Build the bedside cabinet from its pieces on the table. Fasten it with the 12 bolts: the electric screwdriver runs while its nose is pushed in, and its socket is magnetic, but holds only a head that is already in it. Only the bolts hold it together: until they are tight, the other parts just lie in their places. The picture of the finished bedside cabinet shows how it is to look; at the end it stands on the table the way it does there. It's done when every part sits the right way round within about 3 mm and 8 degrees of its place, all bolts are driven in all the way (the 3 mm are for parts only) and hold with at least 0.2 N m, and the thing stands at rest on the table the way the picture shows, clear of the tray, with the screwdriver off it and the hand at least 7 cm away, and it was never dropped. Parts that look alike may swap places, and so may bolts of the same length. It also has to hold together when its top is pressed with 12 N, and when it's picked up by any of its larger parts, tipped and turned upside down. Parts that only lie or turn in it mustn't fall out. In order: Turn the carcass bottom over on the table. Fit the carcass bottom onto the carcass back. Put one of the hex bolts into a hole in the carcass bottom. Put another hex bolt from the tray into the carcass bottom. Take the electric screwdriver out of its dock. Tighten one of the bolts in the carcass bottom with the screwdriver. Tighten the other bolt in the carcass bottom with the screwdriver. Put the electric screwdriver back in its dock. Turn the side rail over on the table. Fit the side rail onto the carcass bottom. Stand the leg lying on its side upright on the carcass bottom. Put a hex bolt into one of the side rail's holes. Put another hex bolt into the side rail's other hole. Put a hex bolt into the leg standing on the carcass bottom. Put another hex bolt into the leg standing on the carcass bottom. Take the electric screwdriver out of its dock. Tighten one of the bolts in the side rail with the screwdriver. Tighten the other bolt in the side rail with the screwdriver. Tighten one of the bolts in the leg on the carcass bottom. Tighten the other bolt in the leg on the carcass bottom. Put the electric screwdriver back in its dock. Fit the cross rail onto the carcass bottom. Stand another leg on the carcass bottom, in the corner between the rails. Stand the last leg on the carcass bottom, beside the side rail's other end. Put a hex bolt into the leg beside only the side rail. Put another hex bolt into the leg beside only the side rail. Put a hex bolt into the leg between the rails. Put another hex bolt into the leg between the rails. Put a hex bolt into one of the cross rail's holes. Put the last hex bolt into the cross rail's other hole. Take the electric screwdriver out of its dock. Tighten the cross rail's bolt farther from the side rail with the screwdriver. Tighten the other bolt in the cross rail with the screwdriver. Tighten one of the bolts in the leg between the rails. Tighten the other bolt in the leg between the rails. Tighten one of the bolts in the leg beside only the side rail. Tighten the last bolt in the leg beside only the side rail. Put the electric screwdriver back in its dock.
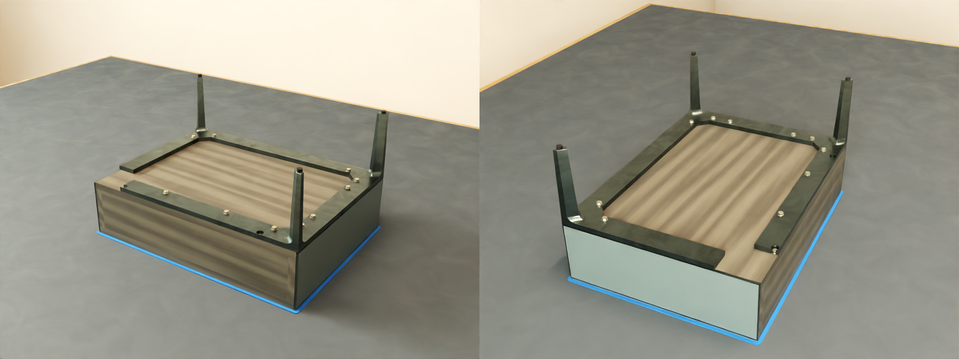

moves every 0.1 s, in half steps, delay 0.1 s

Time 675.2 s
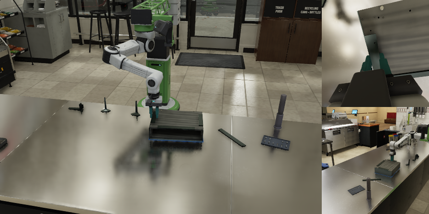C527 R489720649500600500600500490025e423639700

R496506501502500499500
hold
R500502500500500500500
hold
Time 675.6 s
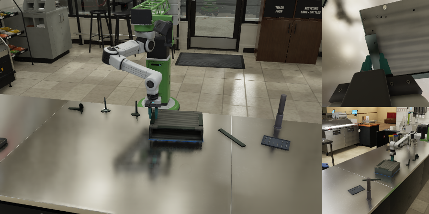C527 R488722650501600501600499490025e422640700

hold
R500498500
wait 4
R500500500
R499504502
R499506502
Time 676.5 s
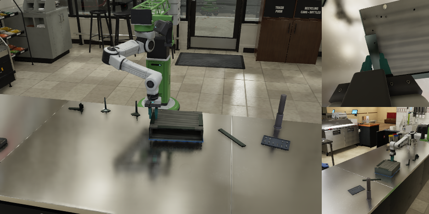C527 R487722649500600500600500490025e422640700

R500506500
R500504500
hold
hold
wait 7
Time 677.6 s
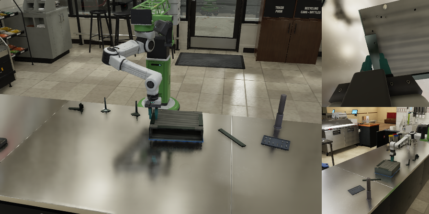C527 R488722650501600500600499490025e422640701

hold
hold
hold
hold
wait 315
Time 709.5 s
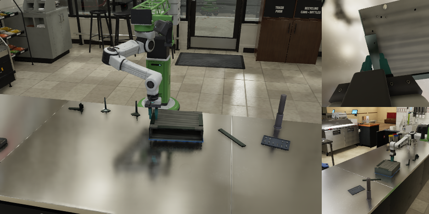C527 R488722650501600500600499490025e422640701

hold
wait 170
R499504502500500500515
R499504502500500500513e502494499
hold
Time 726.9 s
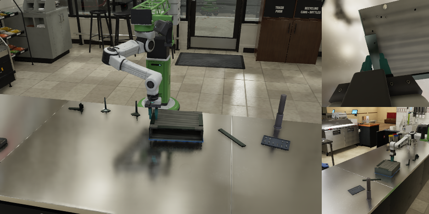C527 R488722650501600500600499490025e422640701

hold
hold
hold
R500500500
R502486501
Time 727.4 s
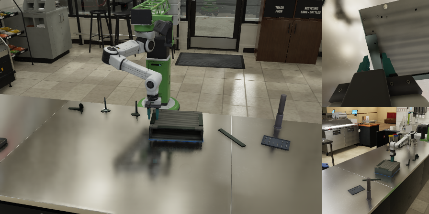C527 R487723650500600500600500490038e422639700

R499468504502502501500
R475468516504510499500
R449480528505518497500
R427494540507526498500e440488546
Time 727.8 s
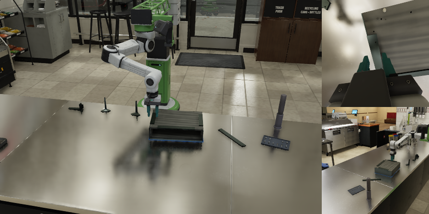C527 R486718651501600501599499487038e420637702

R417502548509532496500
R409504552511534497500e431492564
R407502554511532497504
R406502556509532496500
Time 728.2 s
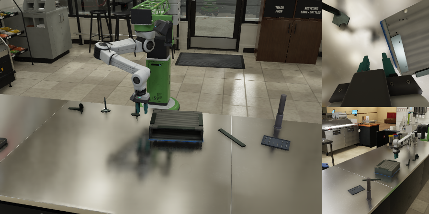C527 R468718661504600507594498465038e406635714

R406506556510534494500e441496579
R407504554510534494500
R408500550510532494500
R408500548510532494500e459494576
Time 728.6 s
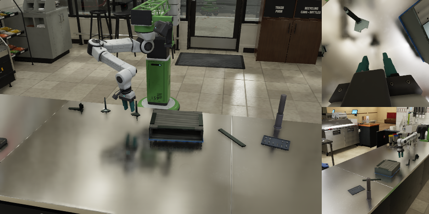C527 R448719673511599512582498443042e393635731

R411506546510532494500
R411508546508532494500
R408510548506532491503e474504580
R408504548506534491500
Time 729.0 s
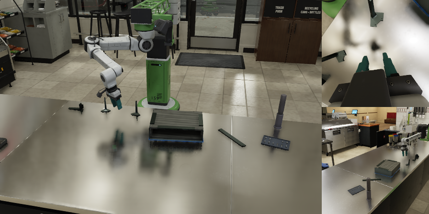C527 R428720683519597515566499425042e384635749

R410502548506534491500
R413500547506532491500e485502571
R415502547505532491503
R413502545505532491496
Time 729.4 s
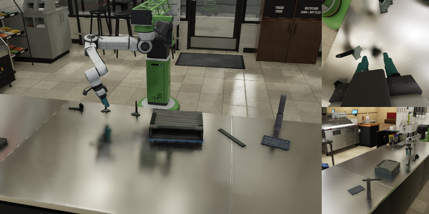C527 R408721693529595513545499410045e380636766

R413506545505534491500e497510557
R409502544503534490500
R406502543503532490507e498512545
R404500542501532490500
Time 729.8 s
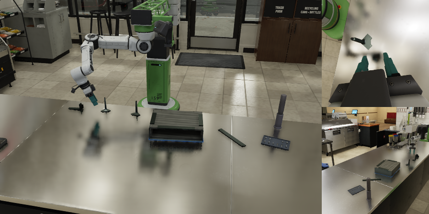C527 R389721703539592507520499402044e379638779

R406502543501532490500e500514531
R409502546501534490500
R413500545500532492500
R423510541500528492500
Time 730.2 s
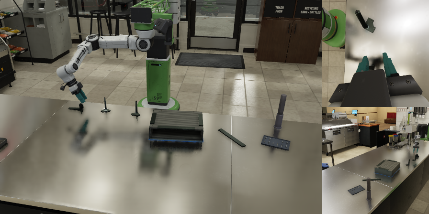C527 R368721712547588497495499400042e379642786

R435516532500524494500e501522498
R459526520501514496500
R483534510501506498500
R498532501
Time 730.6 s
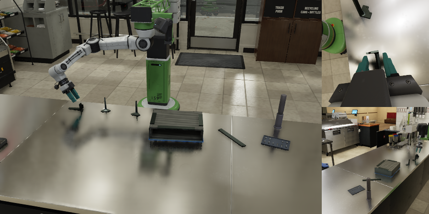C527 R354725720550586488478499402042e379647786

R501518498
R501508498
hold
hold
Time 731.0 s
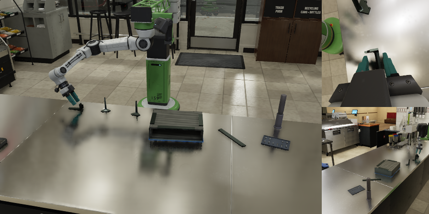C527 R354730720550586488477499403042e380650785

hold
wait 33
R502506499
R505518495502500501500
R508528494502500501503
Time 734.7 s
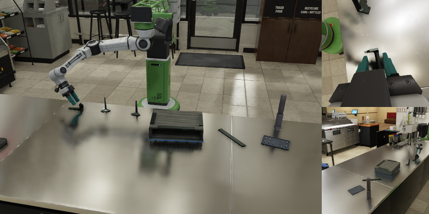C527 R354730720550586488477499403042e380651785

R507528496502500501503
R505526497500500500494
R505524497
R503520497500500500489
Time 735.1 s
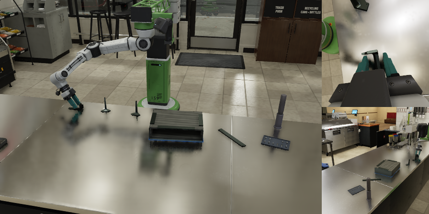C527 R355736719550586489478500403045e380654784

R502516499
R502510501
hold
hold
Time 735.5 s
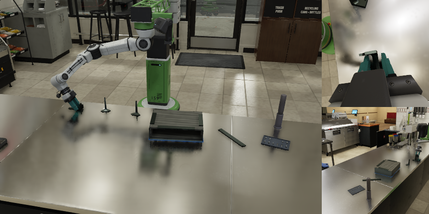C527 R356740718550586489478500403034e381657783

R500500500499500502466
hold
hold
hold
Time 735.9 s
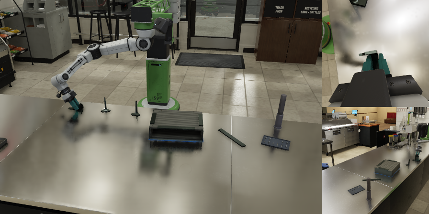C527 R356740718550586489478500403018e381657783

hold
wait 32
R500496500
R502480501e497482503
R504462499
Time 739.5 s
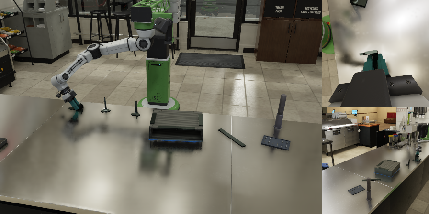C527 R356739718550586489478500403017e381657783

R514454493499498502500
R531452484500492506500
R557454472501486513500e495450519
R579458461499482518500
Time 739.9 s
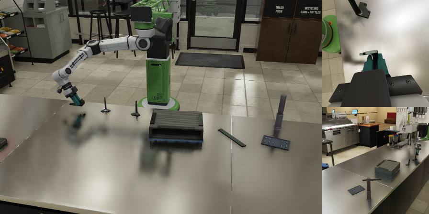C527 R361729716547588491482499402017e380650787

R588462457499480518500
R585458454499480518500e499448487
R586460457499478518500
R587458461499478518500
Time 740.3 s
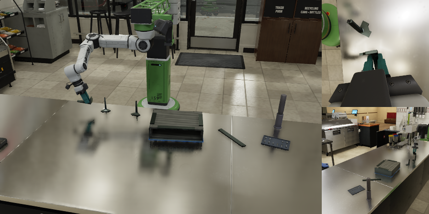C527 R379721706534594497497497400017e379639787

R587460461499480518500e499450465
R585466461499480518500
R585468463499478520500
R587470461499478520500e508462440
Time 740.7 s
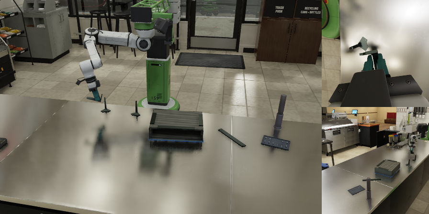C527 R398713698520598500513498401017e379628780

R588470457497480518500
R587476455497480518500
R585482454495478519500e518476418
R585486454493478519500
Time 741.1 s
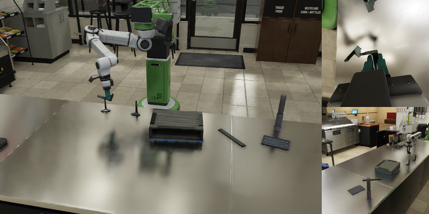C527 R417707689505600500529499404017e382621765

R584490456491478518500
R587494455491478518500
R591498454491478518500e541494401
R592498452489478518500
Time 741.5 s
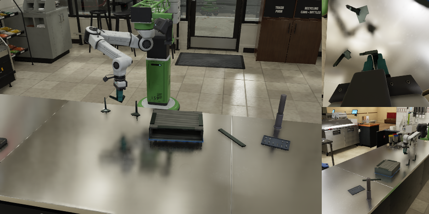C527 R436706679491599494545498411017e387619746

R590496450488478520500
R589496447489478518500
R589496445487478517500e571500407
R589498447485476517500
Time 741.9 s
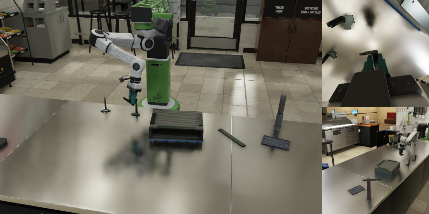C527 R456705668479596483559499420017e399619725

R595498449486476515500
R596502451486478515500
R596500451484478514500e589508431
R596498451484478514500
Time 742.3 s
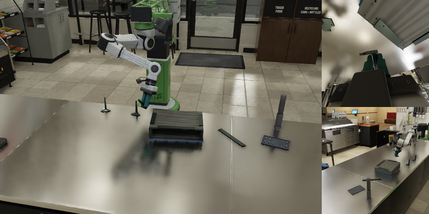C527 R477706657472591469573499431017e416621707

R596496451482478514500
R598498452482476512500
R598498450482476512500e591512460
R596500449482478512500
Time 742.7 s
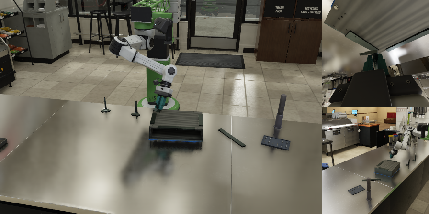C527 R498705646470583453583499445017e436623695

R595498447481478509500
R594498444480478507500e582518479
R593500446480476507500
R592502450480476507500
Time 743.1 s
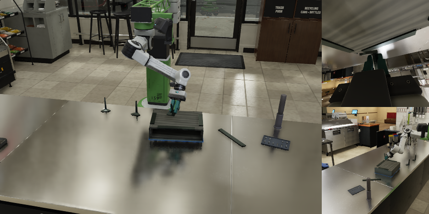C527 R519705634474573437591498460017e456627688

R594502453480478507500e577524492
R598502452478478504500
R602502453478476504500
R597504456480476507500
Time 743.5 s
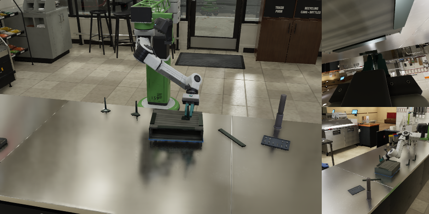C527 R540706623482561423597498476017e473632686

R586508459482480505500e561546506
R567516466484484504500
R539526479491490502500
R517530492496494501500e509544505
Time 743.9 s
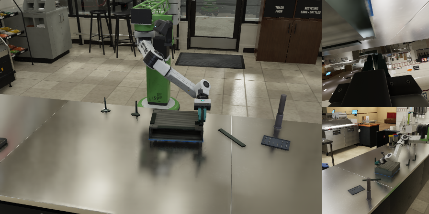C527 R557709616491550414599500489017e488642687

R501530496e495544503
R496520499
Re494518500
hold
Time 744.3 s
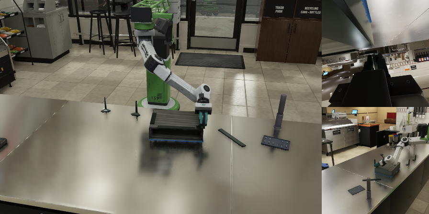C527 R558714615492549413600500491017e489650688

hold
hold
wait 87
R498504501502500501500
R495510503501500502500
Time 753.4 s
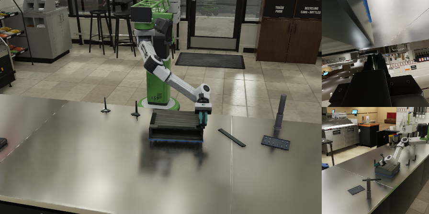C527 R558714615492550413600500491017e488651688

R495512503
R497508503
R499504502
hold
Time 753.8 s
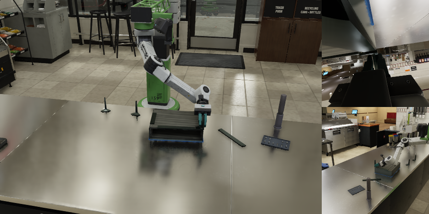C527 R557717615491550414600501491017e488652688

hold
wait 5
R498498501
R497498505501500502500
R497500505
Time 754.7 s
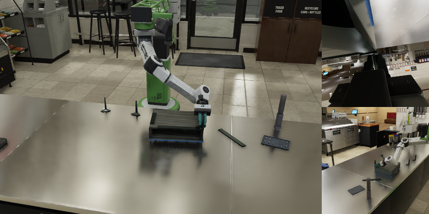C527 R557717616491550414600501491017e488652688

R498502501
R500506500
R500504500
R502502501
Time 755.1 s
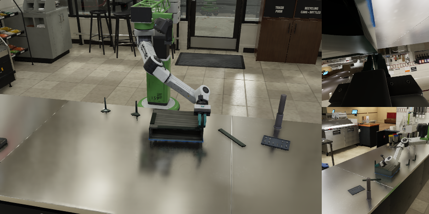C527 R557718616491550414600502491017e488652688

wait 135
R500500500500500500515
hold
hold
hold
hold
